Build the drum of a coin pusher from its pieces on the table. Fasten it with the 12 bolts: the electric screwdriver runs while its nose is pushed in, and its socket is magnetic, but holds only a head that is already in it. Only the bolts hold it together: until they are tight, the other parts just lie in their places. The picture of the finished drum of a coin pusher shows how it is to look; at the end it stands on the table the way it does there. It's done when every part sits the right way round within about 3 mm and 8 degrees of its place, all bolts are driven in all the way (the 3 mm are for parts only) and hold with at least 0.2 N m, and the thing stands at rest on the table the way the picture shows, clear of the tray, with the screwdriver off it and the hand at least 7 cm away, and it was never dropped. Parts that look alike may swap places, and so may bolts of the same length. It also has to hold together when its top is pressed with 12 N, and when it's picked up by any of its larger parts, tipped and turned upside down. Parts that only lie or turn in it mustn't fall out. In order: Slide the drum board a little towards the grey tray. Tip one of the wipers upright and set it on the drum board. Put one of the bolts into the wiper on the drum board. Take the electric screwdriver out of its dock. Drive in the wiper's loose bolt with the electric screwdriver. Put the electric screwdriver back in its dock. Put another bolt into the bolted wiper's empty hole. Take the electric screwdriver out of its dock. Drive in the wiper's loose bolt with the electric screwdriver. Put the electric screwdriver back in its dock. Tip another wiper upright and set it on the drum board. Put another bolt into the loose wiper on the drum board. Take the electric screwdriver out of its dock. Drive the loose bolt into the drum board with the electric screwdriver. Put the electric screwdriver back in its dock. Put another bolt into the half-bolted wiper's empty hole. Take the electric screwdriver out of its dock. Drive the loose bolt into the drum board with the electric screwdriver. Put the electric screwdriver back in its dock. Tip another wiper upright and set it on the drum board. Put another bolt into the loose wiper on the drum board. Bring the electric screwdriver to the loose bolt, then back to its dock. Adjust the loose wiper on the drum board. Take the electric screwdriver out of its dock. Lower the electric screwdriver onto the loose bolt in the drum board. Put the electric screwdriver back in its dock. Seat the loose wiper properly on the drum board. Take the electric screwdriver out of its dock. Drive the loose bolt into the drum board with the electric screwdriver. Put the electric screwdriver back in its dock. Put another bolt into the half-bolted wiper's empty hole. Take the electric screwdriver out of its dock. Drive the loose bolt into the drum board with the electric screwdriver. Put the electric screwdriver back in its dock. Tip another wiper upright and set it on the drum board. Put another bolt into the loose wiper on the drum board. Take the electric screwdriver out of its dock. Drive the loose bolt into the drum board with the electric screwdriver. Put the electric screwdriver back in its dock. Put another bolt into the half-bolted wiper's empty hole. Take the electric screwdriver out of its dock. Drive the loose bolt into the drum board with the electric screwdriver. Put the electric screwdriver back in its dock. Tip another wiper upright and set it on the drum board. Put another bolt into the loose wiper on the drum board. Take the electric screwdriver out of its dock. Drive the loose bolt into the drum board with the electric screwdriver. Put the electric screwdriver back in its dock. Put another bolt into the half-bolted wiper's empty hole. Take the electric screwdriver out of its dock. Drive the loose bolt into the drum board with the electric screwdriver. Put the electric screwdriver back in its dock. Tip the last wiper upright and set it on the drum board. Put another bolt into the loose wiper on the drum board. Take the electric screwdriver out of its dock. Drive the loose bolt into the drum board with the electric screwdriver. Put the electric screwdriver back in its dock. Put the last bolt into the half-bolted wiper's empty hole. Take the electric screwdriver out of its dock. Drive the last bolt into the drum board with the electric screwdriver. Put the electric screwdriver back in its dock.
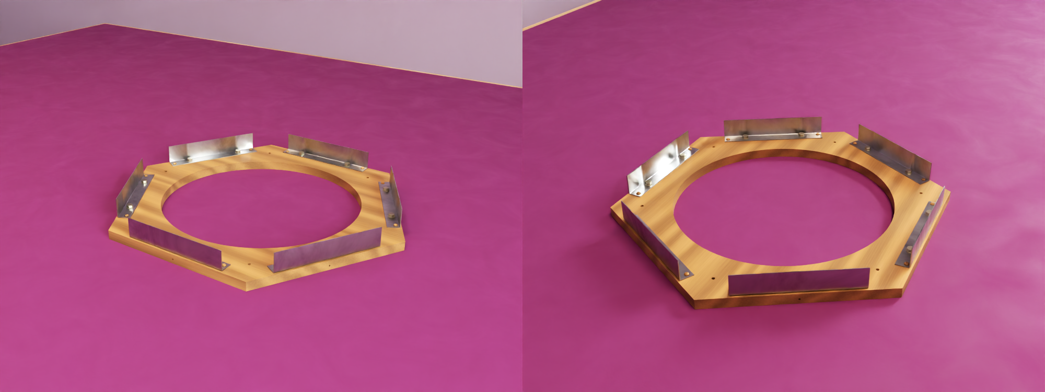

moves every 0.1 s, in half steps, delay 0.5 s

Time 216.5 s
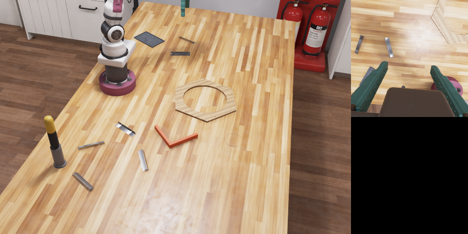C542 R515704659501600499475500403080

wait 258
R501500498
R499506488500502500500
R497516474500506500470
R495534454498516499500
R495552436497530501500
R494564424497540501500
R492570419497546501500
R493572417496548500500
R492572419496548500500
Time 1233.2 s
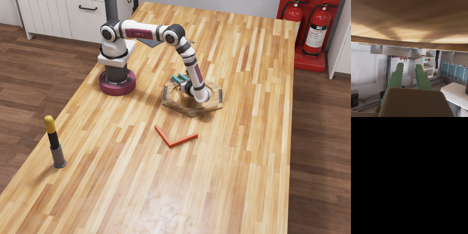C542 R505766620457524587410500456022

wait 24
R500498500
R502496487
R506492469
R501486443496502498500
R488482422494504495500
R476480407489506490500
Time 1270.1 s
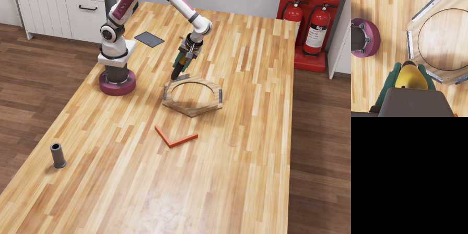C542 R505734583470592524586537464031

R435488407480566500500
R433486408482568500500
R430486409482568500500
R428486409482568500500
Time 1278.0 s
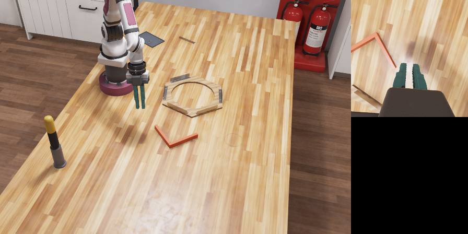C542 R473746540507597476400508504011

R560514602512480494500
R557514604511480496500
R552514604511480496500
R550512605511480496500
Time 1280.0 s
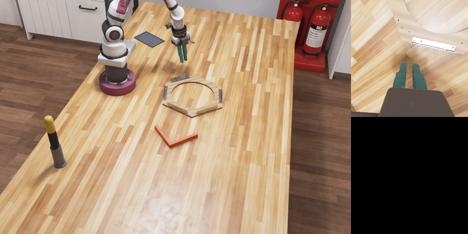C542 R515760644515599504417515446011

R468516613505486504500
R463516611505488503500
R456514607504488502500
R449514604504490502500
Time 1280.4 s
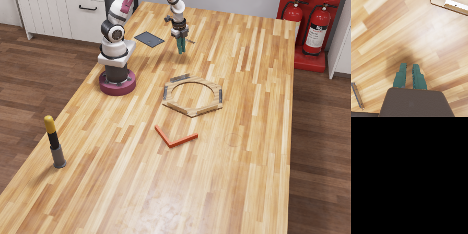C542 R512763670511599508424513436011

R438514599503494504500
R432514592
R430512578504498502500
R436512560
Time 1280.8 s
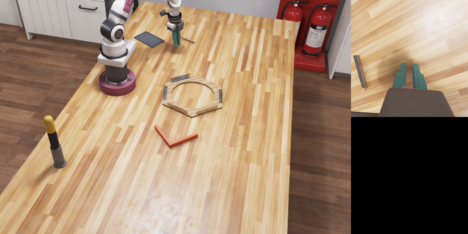C542 R505766692508599509430513430011

R448510540
R465508523
R481504511
hold
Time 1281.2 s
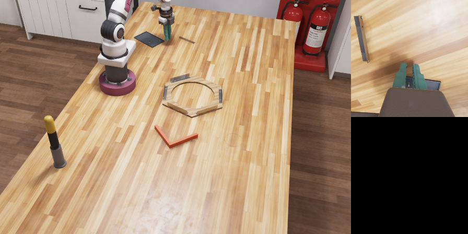C542 R492769710507599510432512428011

hold
hold
hold
hold
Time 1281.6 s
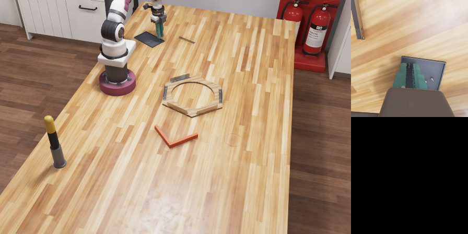C542 R484770716507599511432513428011

hold
hold
hold
hold
hold
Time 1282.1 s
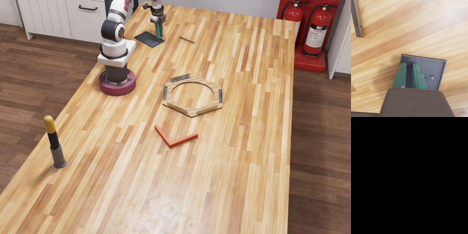C542 R484770716507599511432513428011

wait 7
R497510505
R490530515
R486542520
R490532515
hold
R499502502
R500500500500500500500
hold
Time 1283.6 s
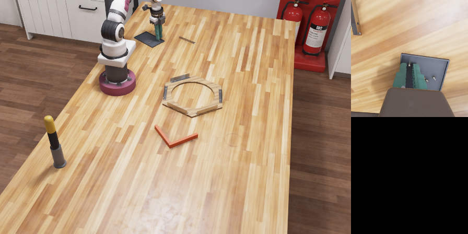C542 R482775718507599511432512428011

hold
hold
hold
hold
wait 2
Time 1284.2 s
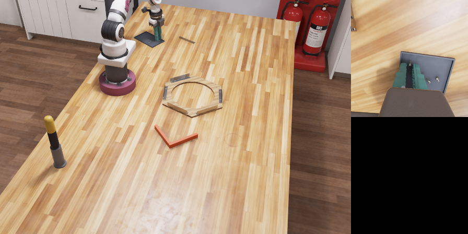C542 R482777719507599511432513428011

hold
hold
hold
hold
hold
hold
hold
hold
hold
hold
hold
hold
hold
R500500500500500500489
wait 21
R501492498
R503476495
R509466476496502503500
R522466444485504508500
R534472419475504519500
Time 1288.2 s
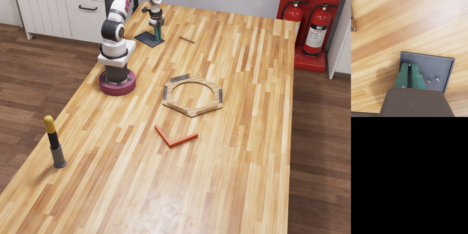C542 R482777719507599511432513428006

R539478403470506530500
R539482399472508540500
R539486399480510548500
R538488401490510553500
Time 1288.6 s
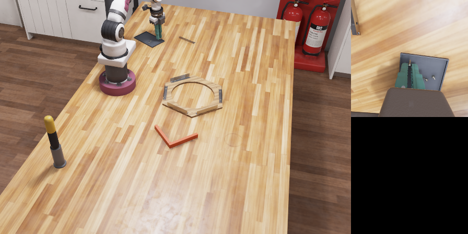C542 R484771714505600508431509428006

R540490402504512553500
R539492403514514551500
R538492405523516549500
R535494408531518546500
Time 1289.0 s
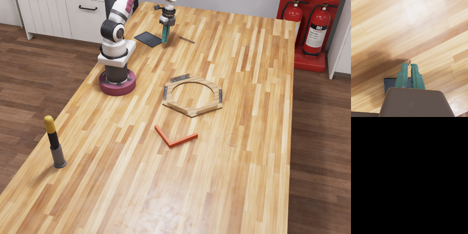C542 R492767694478597491429478433006

R536496411541520539500
R536496409549524532500
R538496410556530527500
R537496412560534517500
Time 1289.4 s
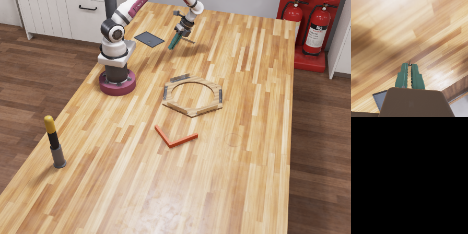C542 R500765674445583503435459436006

R536498411562538509500
R536500411562542500500
R536500411559544492500
R530508421547538489500
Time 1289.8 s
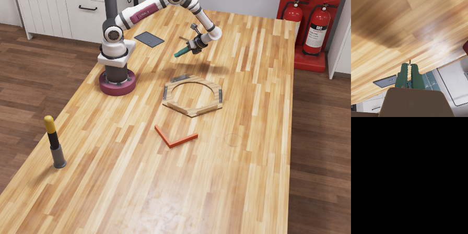C542 R507764655430560539433465435006

R520526443528524493500
R510538469511510496500
R502538492
R497530501
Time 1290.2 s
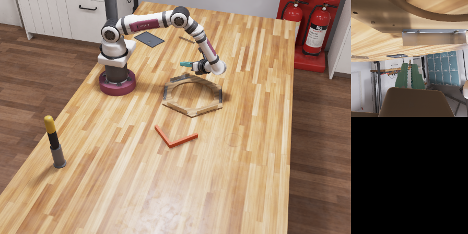C542 R514764637447533578416490447006

hold
hold
hold
hold
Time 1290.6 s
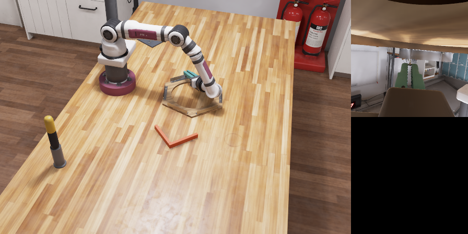C542 R517770630457523587410500455006

hold
hold
hold
hold
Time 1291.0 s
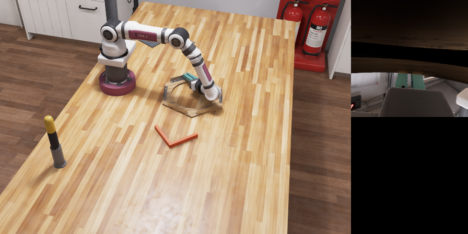C542 R517771630457524587410500456006

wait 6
R502502501
hold
R502502501
R500502500
R500502500
R500502500
R500502500
R500502500
R501504498
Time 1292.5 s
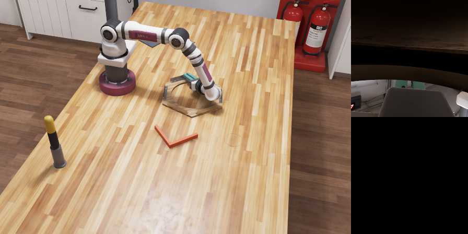C542 R517772630457524587410500455006

R501504498
R501504498
hold
R500504500
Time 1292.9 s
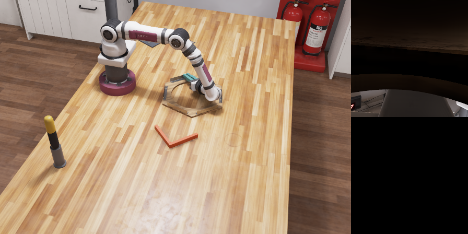C542 R517772630457524587410500456006

R500504500
R500504500
hold
hold
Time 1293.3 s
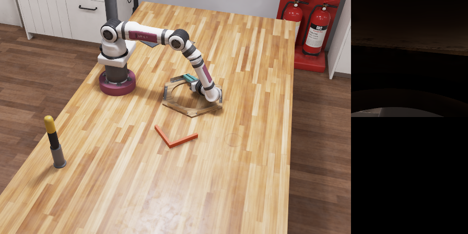C542 R517773630457524587410500455006

hold
hold
hold
hold
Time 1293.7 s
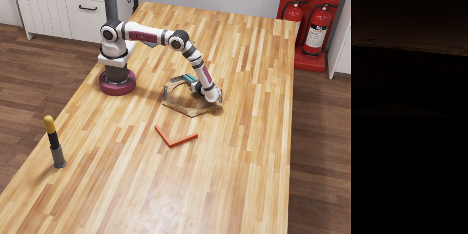C542 R517774630457523587410500456006

hold
hold
hold
hold
hold
hold
hold
hold
hold
hold
hold
hold
hold
hold
hold
hold
hold
hold
hold
R499502502
hold
hold
R499502502
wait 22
R500500500
hold
hold
hold
hold
hold
hold
hold
hold
R500500500500500500515
R500500500500500500506
hold
hold
hold
R502496496
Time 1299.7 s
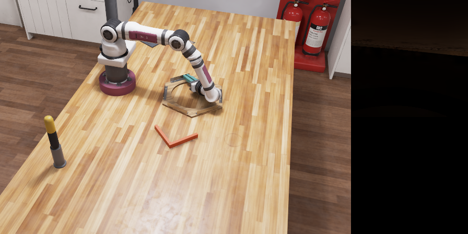C542 R517774630457524587410500456006

R504488491500500500510
R506476487
R506466487
R505466489
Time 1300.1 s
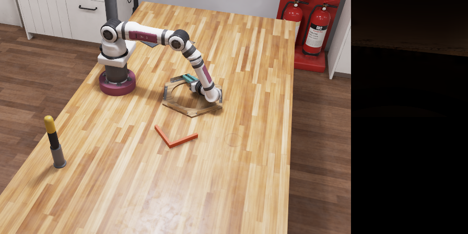C542 R517774630457524587410500456012

R503472493
R503482495
R501492498
hold
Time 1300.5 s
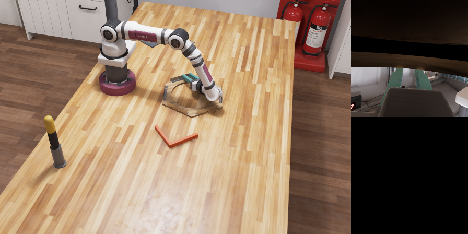C542 R518769628457524587410500456022

hold
hold
hold
hold
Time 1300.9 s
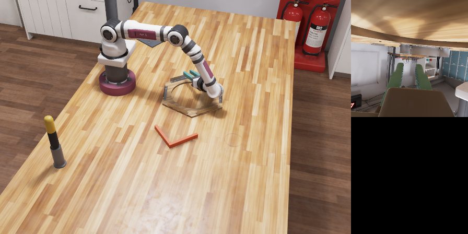C542 R519765627457524587410499456022

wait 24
R501496489
R505492471
R499488446499502497500
R486484422495504496500
R472482409489506490500
R461482404483510485534
R450482404479512483500
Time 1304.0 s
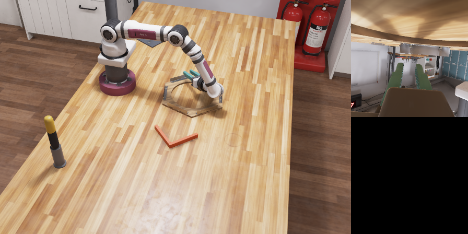C542 R519765625457524587410500456022

R443482405475514482500
R442480408473514483500
R439480409472514485500
R435482412471514486500
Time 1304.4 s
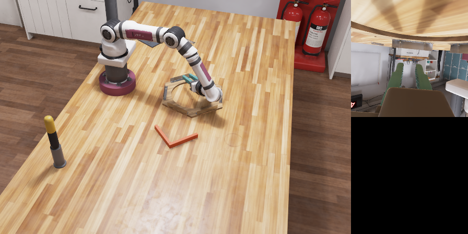C542 R515762609462531587409502459022

R431484412468514487500
R429484411466516488500
R428484413467516491500
R425482416466518493500
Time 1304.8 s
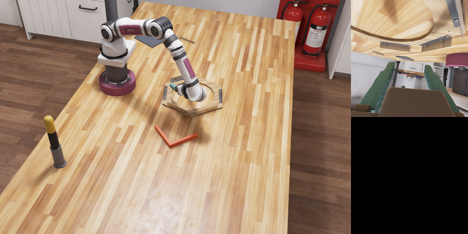C542 R504758590477549584405508469056

R424482418465518495500
R421484419462518495500
R421484419463518498500
R418484421462518500500
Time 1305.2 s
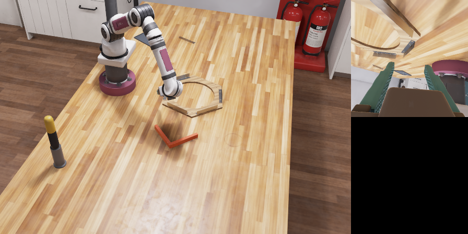C542 R490754572493568573403512479056

R417484423463518503500
R416484425463520504500
R415484427462520506500
R413484428463520507500
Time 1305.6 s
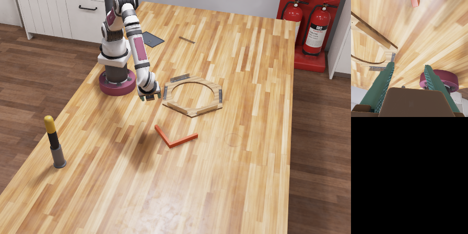C542 R475751555506584554401514490056

R410484429464520510500
R409484430464520512500
R407484434463522513500
R406486438464522516500
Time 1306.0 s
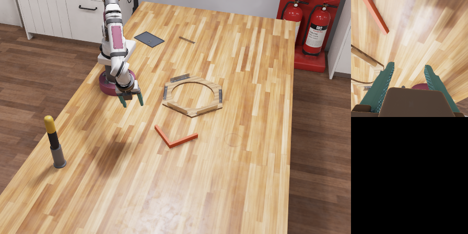C542 R458747540512595530401512501056

R404486441465520517500
R400484444467520518500
R398484449470518517500
R394486458477514516500
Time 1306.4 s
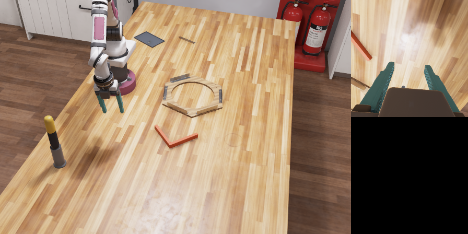C542 R439744526509600504401508512056

R391490473486510511500
R407502463492506507500
R434520438
R460528426
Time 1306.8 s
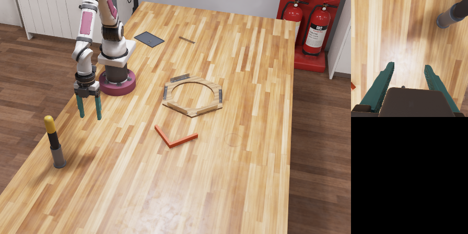C542 R420741514498598481403503525056

R474522428
R484512446
R488506464
R494502480
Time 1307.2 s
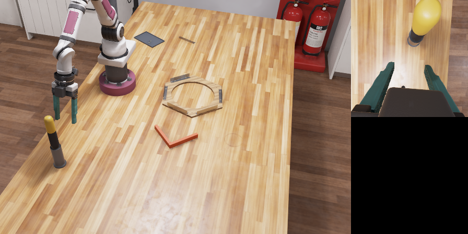C542 R400740506491596473405500531056

R498500490
R500502496
R501502498498500499460
R501500498498500499460
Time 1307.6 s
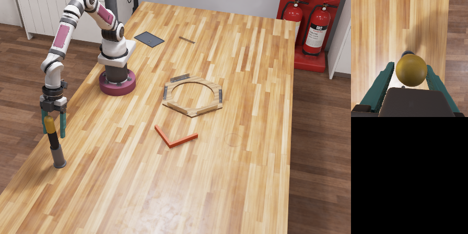C542 R395744494490596474405499531056

R500498500500500500460
R500500500500500500460
hold
hold
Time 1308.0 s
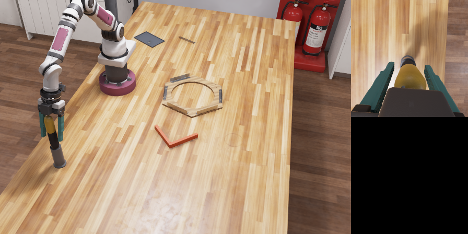C542 R394744492490596473405499531056

hold
hold
hold
hold
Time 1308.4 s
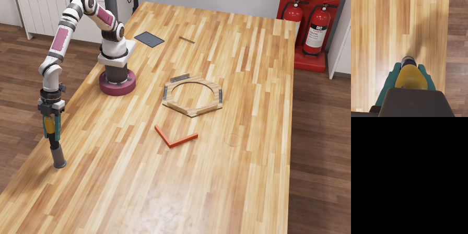C542 R394744492491596472405500531031

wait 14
R500492500
R499474502
R500450500
R500426500
R500418500
R498426499
R501442498
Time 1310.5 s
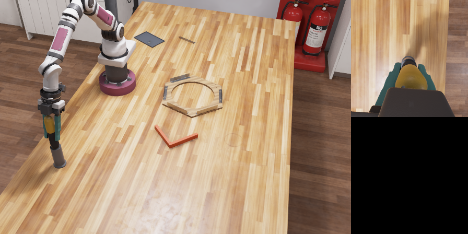C542 R394743492491596472405500531031

R502454496
R510468498
R525482499
R542490504499496502500
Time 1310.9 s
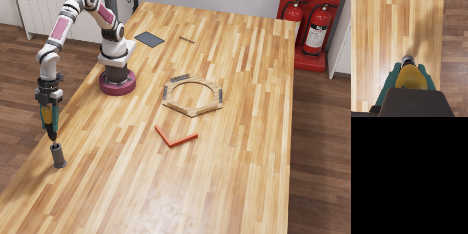C542 R394731492490596473405499531031

R554496512502490501500
R567498523504476502500
R581500534506458501500
R592502544508442502500
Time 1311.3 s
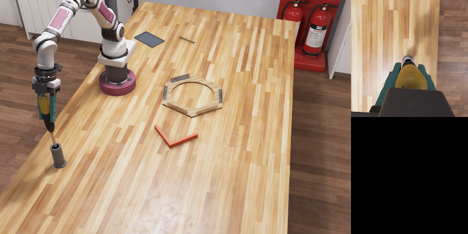C542 R396721492490596472405499531031

R595506552510434502500
R597506557510430502500
R595506561508428502500
R594504564508426502500
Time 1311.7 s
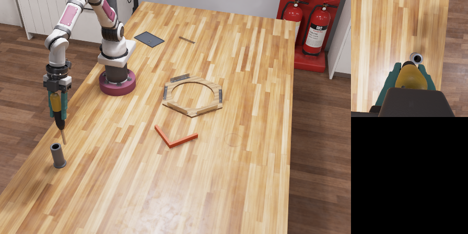C542 R406720494491596472403498524031

R592504568508428502500
R588506571507428503500
R587508574507428503500
R583508577506428501500
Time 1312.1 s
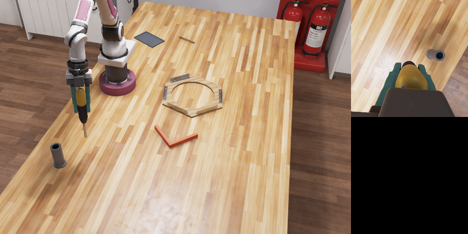C542 R427722505501597477404495473031

R580506580507428499500
R576504582506428501500
R573506583506430501500
R573506585507430499500
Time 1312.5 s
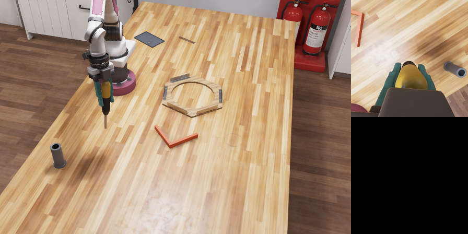C542 R446723519508598484429494430031

R571506589507428499500
R568506590505426498500
R567508592505426498500
R565508593508426497500
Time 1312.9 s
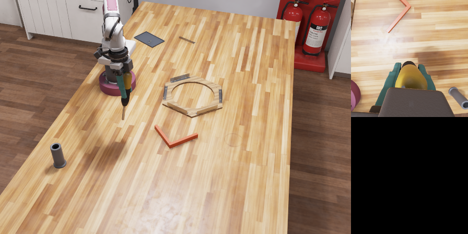C542 R460725533512599492466496406031

R562506593508426497500
R562506593506424496500
R559508594506422496500
R557508595509422495500
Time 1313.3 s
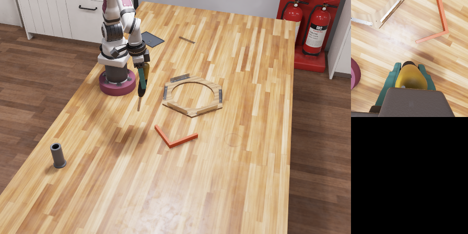C542 R477727552513599502523500403031

R554506596511424496500
R552506595511424496500
R553508594510424494500
R553508594512424494500
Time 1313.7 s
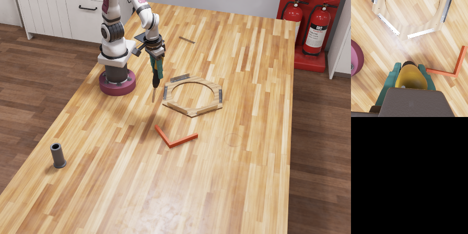C542 R488728569509599511564502423031

R552508595512424494500
R549510598511428496500
R543510600511434496500
R535510599511450496500
